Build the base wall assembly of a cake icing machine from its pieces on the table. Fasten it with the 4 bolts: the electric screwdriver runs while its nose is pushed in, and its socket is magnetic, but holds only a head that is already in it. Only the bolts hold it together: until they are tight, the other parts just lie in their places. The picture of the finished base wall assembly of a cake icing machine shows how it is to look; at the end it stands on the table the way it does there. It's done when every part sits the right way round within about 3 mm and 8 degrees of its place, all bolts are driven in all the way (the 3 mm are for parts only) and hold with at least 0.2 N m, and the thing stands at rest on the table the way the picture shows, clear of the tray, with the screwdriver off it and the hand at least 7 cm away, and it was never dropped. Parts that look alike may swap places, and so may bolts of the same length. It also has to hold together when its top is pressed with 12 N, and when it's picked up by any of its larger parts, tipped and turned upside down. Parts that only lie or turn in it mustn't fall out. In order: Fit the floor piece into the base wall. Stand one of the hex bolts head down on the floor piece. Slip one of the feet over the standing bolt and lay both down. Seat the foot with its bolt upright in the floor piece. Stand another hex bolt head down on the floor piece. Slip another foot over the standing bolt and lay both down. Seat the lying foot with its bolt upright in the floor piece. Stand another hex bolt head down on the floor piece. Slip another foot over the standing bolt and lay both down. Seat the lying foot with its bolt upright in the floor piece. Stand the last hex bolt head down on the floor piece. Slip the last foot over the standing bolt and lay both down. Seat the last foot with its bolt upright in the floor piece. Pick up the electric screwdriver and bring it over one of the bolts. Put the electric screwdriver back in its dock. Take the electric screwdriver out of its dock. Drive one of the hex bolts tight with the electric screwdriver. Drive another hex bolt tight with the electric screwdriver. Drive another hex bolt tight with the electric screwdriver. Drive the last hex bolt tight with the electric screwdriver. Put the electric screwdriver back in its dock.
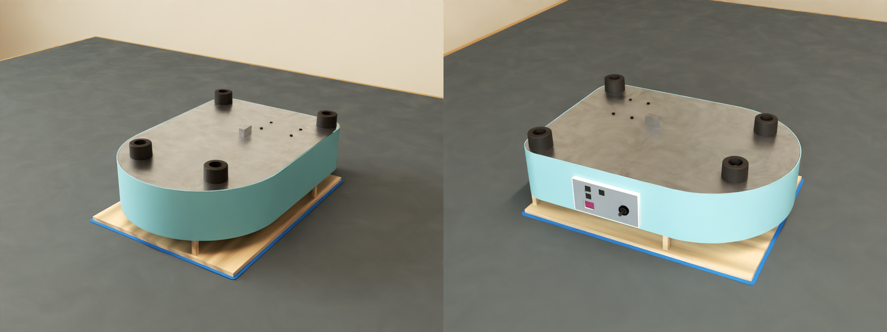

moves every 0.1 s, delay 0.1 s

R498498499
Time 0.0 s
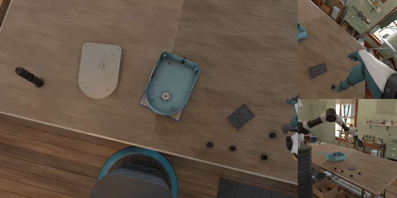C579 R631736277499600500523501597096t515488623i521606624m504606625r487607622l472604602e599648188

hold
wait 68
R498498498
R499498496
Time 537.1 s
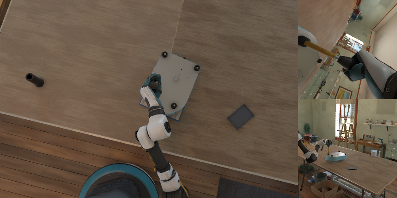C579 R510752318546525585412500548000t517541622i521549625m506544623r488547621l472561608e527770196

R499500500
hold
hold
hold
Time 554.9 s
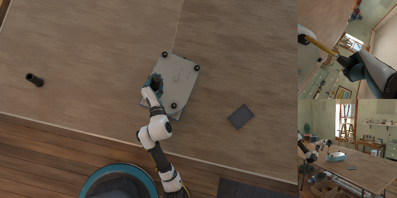C579 R511752318547524585412500548000t516538622i523552623m504547621r488550620l473564609e528769195

hold
Ri499488496l501498500
Ri499487495
Rt501520492
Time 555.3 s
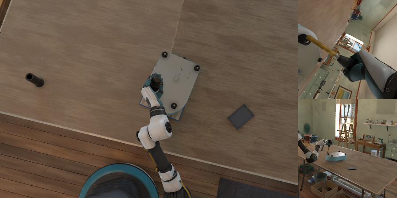C579 R511752318547524585412500548000t516539622i520554624m504547621r488550620l473564609e528769195

Ri500486494r500498499
hold
Rl501498499
Ri500487495
hold
Rl501500500
hold
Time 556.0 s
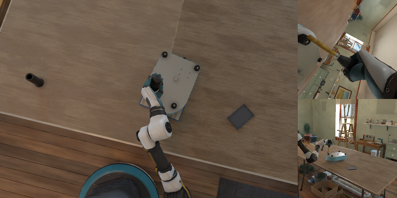C579 R511752318547524585412500548000t516539622i521553623m504547621r488549620l473562608e528769195

R499497499
R499494499l500499500
R499490499
R499485499
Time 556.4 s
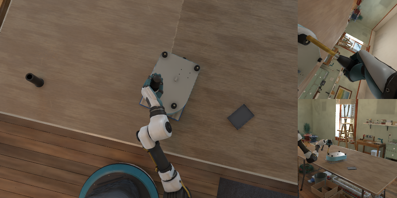C579 R511752318547524585412500548000t516539622i521553623m504547621r488550620l473563609e528769196

R499481498
R499480498
R499481498t501519493i499488496
R499487499
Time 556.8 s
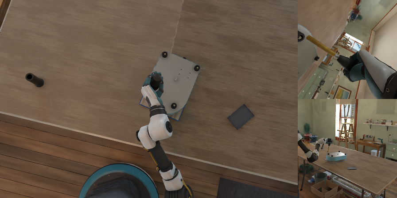C579 R511746318547524585412500548000t516539622i521553623m504547621r488550620l473563609e530767198

Ri499487495
Ri499485494r500499500
hold
hold
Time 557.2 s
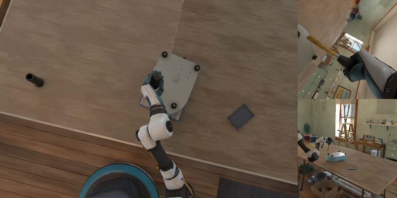C579 R511744318547524585412500548000t516539622i520554624m504547621r488550620l473563609e530766199

Rr500498499
Rl500499500
hold
Rt500519493l500498500
Rr500499500
hold
Rl500498499
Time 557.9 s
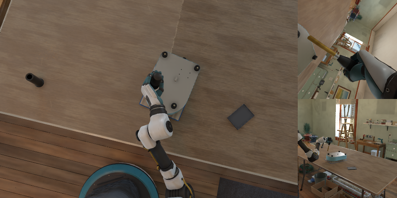C579 R511744318547524585412500548000t515539622i519554624m504547621r488549620l472562609e531766199

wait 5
Rt500519493
hold
hold
hold
hold
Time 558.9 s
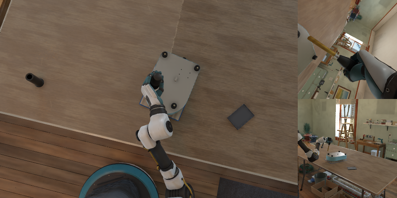C579 R511744318547524585412500548000t515539622i519554624m504547621r488549620l472561608e530766199

hold
hold
hold
Rt500518493
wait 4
Rl499499500
hold
hold
Rl500498500
hold
hold
Rl500498500
hold
Rl500497500
hold
Rl500497499
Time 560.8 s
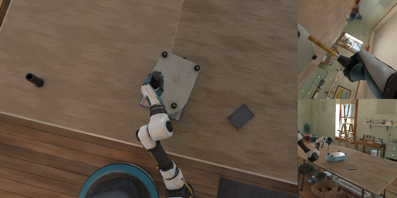C579 R511744318547524585412500548000t515539622i519554624m504547621r488549620l471560609e530766199

Rl500497499
hold
hold
Rt499519493
R498497499501503499500
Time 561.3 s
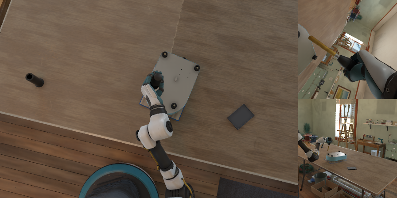C579 R511744318547524585412500548000t515539622i519554624m504547621r488549620l471559608e530766199

R496496500502507498500
R493495501503511497500
R492494502504514496500
R491494502504515495500t499519493
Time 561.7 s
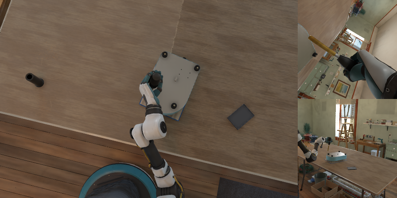C579 R510743318554520582416501555000t515538622i519554624m504547621r488549620l471559608e521771201

R492494502504516495500
R492494502504516495500
R493495502504516495500
R493494502504515495500
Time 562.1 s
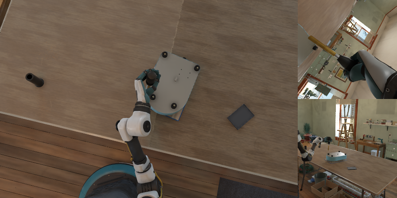C579 R508741319571512569430502572000t515538622i519553624m504547621r488549620l471559608e500775204

R493495502504514495500
R494496501503511496500
R496498500502507498500
R498499499t498519493
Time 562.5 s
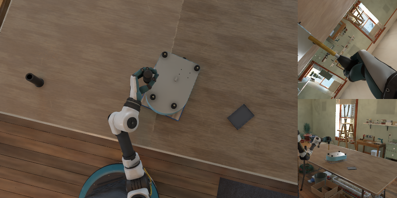C579 R506740320584503554446503584000t515538622i519553624m504547621r488549620l471559608e489774207

R499498499501501500500
hold
hold
hold
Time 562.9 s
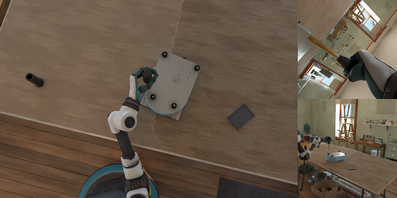C579 R506740320585502552448502585000t514538623i519553624m504547621r488549620l471559608e488774207

B501501503
Ri501487495 B506506512
B512513526
B519521540
Ri500490496 B525528553
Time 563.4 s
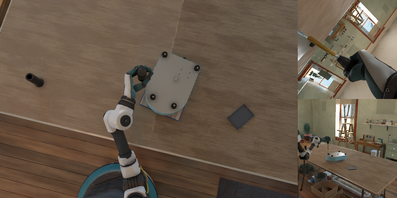C579 R497740323583503556444501583000t514538623i521553624m504547621r488549620l472560608e482774210

Rt499519493i499491497 B529533562
B531536569
R501498498i499492497r501499500 B533538573
Rt500519493i499489496 B533539574
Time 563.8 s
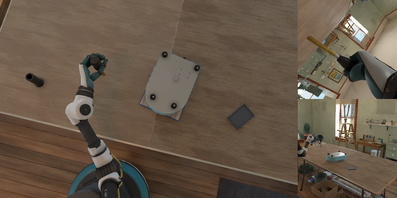C579 R447740336572502569431502572000t514538623i521553624m504547621r488549620l472560608e454774222

B531537571
Ri499490496 B529534566
Ri500489496 B525529556
B520522544
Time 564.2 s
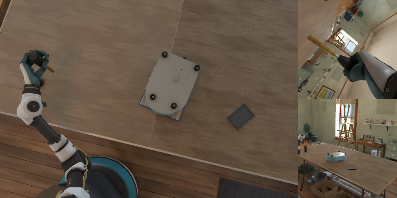C579 R395740340558502582418502558000t515538623i521554624m504547621r488549620l472560608e420774229

Ri499490497r500498499l500497500 B514515531
Ri498491497l501497500 B508508516
hold
Ri499488495
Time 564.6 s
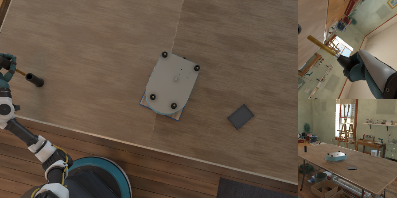C579 R362740337547502588412502547000t515538623i521554625m504547621r488548620l472560609e404774230

hold
hold
Ri499491497
Rt500519493l501497499
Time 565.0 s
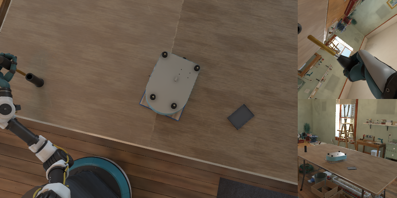C579 R363740337547503588412502547000t515538623i521552624m504547621r488548620l472560609e404774231

hold
Ri499489496
hold
hold
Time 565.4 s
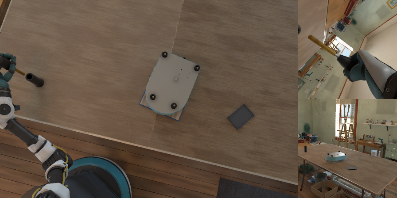C579 R362740337547502588412502547000t515539623i521554624m504547621r488548620l472559608e404774231

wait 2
R501502499
R503507499
R505510499
R504509499
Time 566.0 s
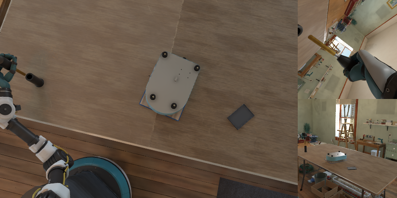C579 R363741337547503588412502547000t515539623i521554624m504547621r488548620l472559608e405775230

R502505499500501500500
hold
R500498498
hold
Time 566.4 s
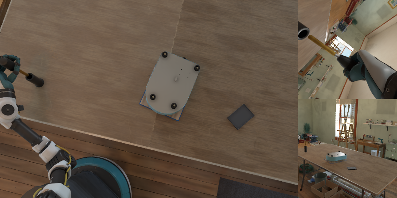C579 R364745337548502588412502548000t515539623i521554624m504547621r488548620l472559608e407775230

hold
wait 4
Rr500498499l502498499
Rt500519493
hold
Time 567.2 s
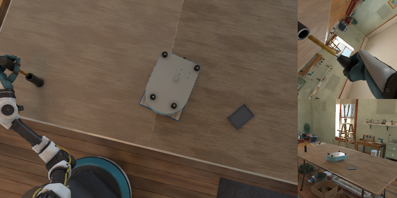C579 R364745337548502588412502548000t515539623i521554624m504547621r488547620l473559608e407775230

Rl501499500
Rl501500500
hold
hold
Rl500499500
